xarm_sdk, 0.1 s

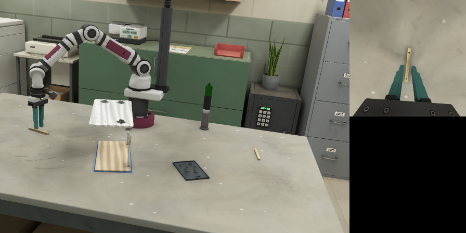R 305 -370 34, 0 0 -100, 97 -26 0, 20. Camera 1778 473 669, -94 -15 -32, -19 98 9
arm.set_servo_cartesian([304.8, -370.3, 33.5, -179.8, 0.2, 75.1])
arm.set_gripper_position(214)

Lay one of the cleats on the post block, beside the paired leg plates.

arm.set_servo_cartesian([305.4, -371.5, 24.9, -179.9, 0.2, 75.1])
